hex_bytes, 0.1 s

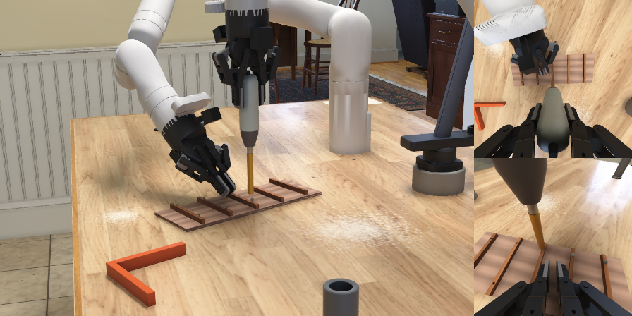R -39 401 1273, 57 66 -49, -66 0 -75, 10. L 14 230 1252, 0 100 1, 84 0 55, 36. Camera 450, -1 27 96, 100 3 0

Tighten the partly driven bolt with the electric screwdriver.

7EC80A83A8107E17EEE1F803801816800800800B28
